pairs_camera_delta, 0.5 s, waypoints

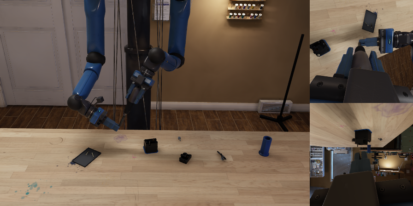R -183 116 1382, 84 53 10, 9 -31 95, 3. L -103 -20 1326, -50 86 11, -84 -51 20, 37. Base. Camera 877, 3 -88 -48

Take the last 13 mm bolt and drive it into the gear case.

R: position x=+1 y=-1 z=-1 rotation rx=+0.0 ry=-0.1 rz=-0.2 grip=+14 | L: position x=+1 y=-2 z=+0 rotation rx=+0.0 ry=+0.1 rz=+0.2 grip=-37
